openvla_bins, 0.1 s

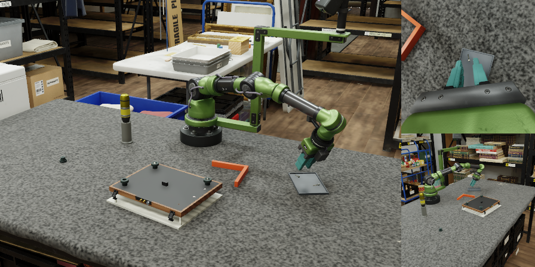R 340 101 1582, -24 62 74, 89 -15 42, 25. Camera 731, 1 -93 -36

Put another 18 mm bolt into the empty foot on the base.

126 132 133 128 128 128 41
